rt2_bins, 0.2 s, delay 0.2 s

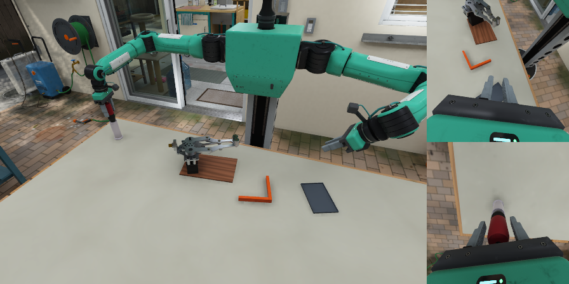R 414 -708 929, 0 2 -100, 97 26 0, 56. L 471 327 1017, -23 -63 -74, -94 35 0, 21. Base. Camera 1177 195 1510, -73 -31 -61, -37 93 -3

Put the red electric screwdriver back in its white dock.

0 128 128 140 128 128 128 126 128 128 128 128 128 128 206 128 128 128
